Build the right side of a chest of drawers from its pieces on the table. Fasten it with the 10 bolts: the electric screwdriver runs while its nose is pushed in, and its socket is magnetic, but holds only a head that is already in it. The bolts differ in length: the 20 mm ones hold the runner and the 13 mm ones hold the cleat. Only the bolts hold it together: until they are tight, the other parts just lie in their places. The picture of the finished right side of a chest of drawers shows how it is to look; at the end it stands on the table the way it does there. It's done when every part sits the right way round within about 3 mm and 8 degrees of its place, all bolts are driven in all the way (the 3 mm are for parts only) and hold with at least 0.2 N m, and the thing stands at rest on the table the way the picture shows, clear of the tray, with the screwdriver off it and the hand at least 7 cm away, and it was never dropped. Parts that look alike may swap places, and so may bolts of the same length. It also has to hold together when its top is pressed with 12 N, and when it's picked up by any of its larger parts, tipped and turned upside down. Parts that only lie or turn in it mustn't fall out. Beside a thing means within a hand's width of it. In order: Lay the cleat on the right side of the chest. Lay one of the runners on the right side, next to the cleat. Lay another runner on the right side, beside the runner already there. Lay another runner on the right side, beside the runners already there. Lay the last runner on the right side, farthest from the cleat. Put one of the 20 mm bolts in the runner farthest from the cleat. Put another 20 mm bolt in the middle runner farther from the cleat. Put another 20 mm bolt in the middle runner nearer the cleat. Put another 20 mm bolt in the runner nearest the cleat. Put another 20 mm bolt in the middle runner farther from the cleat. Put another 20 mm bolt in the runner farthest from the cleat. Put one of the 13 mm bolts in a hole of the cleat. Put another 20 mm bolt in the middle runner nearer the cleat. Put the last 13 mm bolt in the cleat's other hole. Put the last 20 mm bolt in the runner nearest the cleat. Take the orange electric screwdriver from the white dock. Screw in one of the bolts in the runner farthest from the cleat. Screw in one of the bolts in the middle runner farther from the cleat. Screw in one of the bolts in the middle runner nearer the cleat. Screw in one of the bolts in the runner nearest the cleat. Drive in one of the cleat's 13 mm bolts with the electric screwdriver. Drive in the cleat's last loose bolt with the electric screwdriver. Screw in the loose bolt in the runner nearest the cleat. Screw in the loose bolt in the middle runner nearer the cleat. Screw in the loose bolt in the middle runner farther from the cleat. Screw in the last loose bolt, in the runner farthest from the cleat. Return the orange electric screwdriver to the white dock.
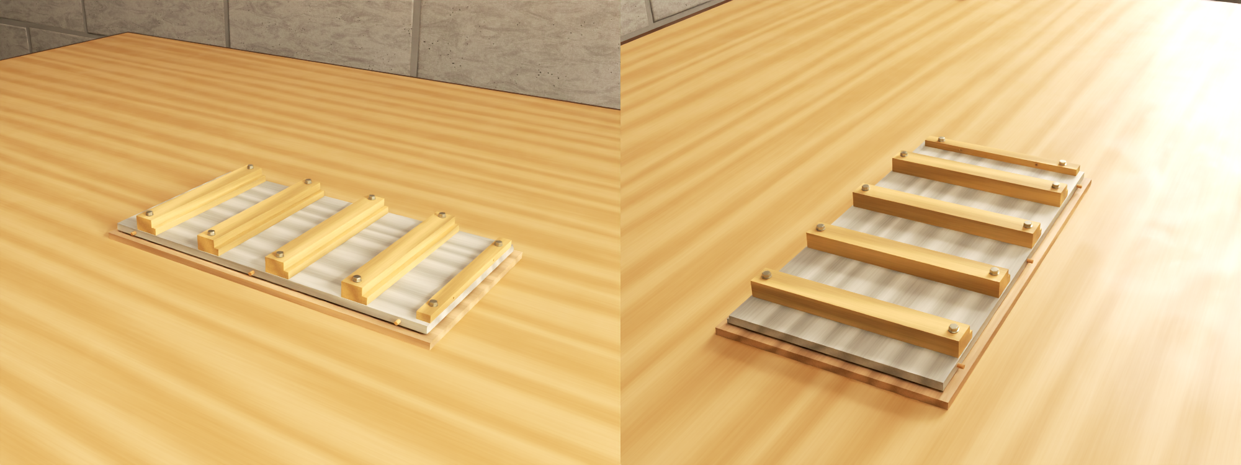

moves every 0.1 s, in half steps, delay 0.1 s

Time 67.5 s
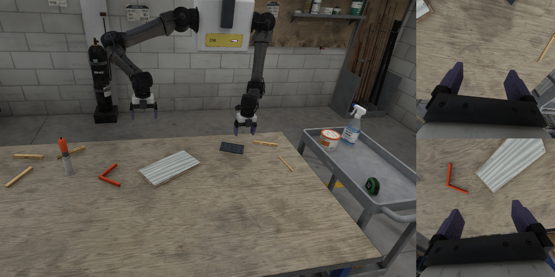C532 R434659535500600499598500519094e387592599 L564688555500600500598500519073e584654633

L583554530500498500462
L585554530
L583554532500498500500
L583554534500496500500
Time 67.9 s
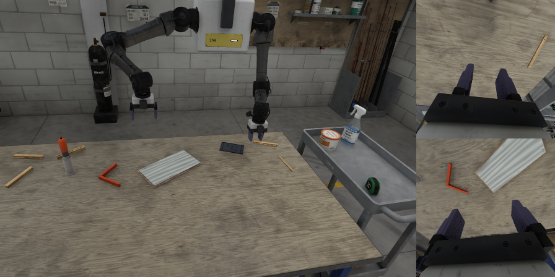C532 R434659535500600499598500519094e387592599 L581700561500600500598500520037e594656642

L583554534500494500500
L583554532500494500500
L583554530500494500500
L583554530500494500500
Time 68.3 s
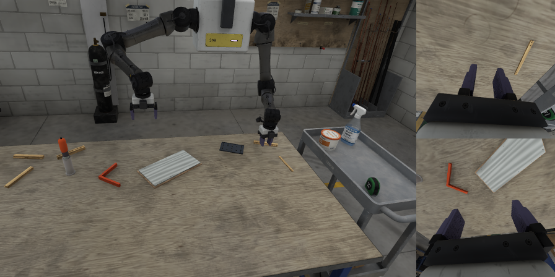C532 R434659535500600499598500519094e387592599 L599711568499600500597501524035e602655649

L583554532500494498500
L583554532500494498500
L579556528498494500500
L571556526498494500500
